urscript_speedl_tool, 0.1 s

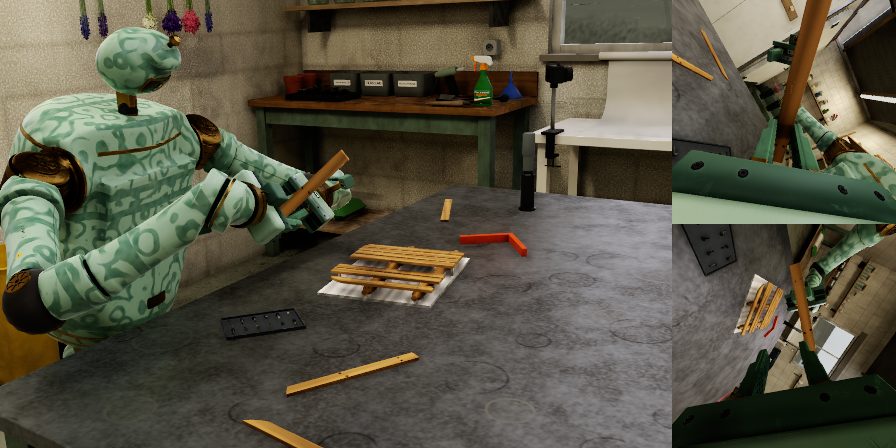R -95 308 1208, 39 32 86, -49 -73 49, 42. L -115 350 1358, -43 0 -90, -59 -76 28, 21. Base. Camera 1314, -1 26 96, 100 4 0

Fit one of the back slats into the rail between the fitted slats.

speedl(in_tool([0.153, -0.143, -0.131, 0.93, 0.83, 0.01]), a=5) # right
rq_move(158) # right
speedl(in_tool([0.013, -0.076, -0.086, 0.38, -0.42, 0.81]), a=5) # left
rq_move(217) # left
set_base([0.000, 0.000, 0.00])
